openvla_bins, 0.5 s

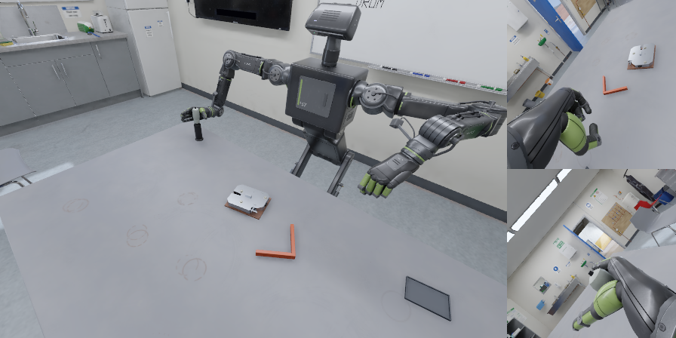R -309 -276 1203, 5 53 -85, -98 -12 -13, 96, tips 15 -12 123, 21 106 124, 4 106 125, -13 107 121, -28 104 102. L 344 70 669, -3 77 64, 94 -19 27, 11, tips 18 -29 107, 18 -65 108, 6 -43 74, -10 -41 66, -21 -39 60. Base. Camera 714, 2 -78 -63

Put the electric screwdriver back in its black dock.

125 76 166 128 128 128 255 128 128 128 128 128 128 128 128 128 128 128 128 128 128 128 128 128 128 128 128 128 28 128 128 128 128 128 128 128 128 128 128 128 128 128 128 128 128 128 128
